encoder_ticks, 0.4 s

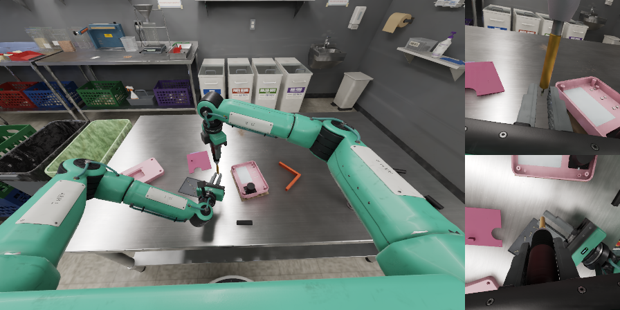R joints 81 9 -80 83 -100 97 133, 597 51 244, 0 0 -100, -87 -50 0, 30. L joints 70 27 -123 109 -31 -79 -60, 589 52 101, 95 -25 -16, -26 -97 1, 14. Torso joints 670. Base. Camera 137 -2 702, 70 -2 -72, -3 -100 0
2969,2153,1138,2995,910,3154,3556,30,2847,2352,644,3283,1692,1150,1369,14,670,0,0,2048

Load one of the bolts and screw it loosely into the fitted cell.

2986,2192,1156,3037,932,3177,3560,10,2847,2352,645,3283,1692,1149,1368,14,670,0,0,2048
